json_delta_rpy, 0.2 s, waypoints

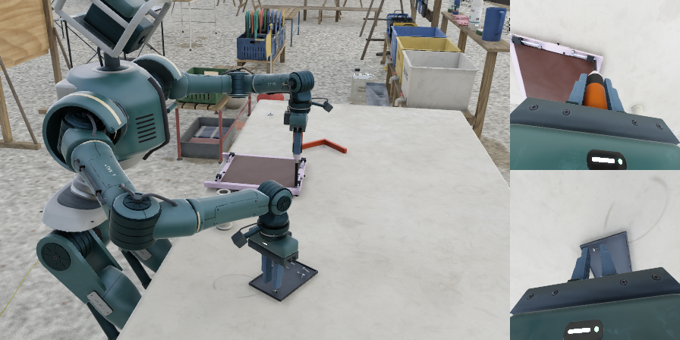R 478 -251 42, 0 0 -100, -80 59 0, 19. L 479 272 159, -1 1 -100, 1 -100 -1, 30. Base. Camera 602 -1196 738, -16 90 -41, 98 17 1

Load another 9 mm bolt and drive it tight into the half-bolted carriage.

{"right": {"position": {"x": 0.2, "y": -0.1, "z": 0.4}}, "left": {"position": {"x": -1.0, "y": 0.5, "z": -0.3}, "rotation": {"roll": -0.3, "pitch": -0.6, "yaw": 0.0}, "grip": 0.00}}
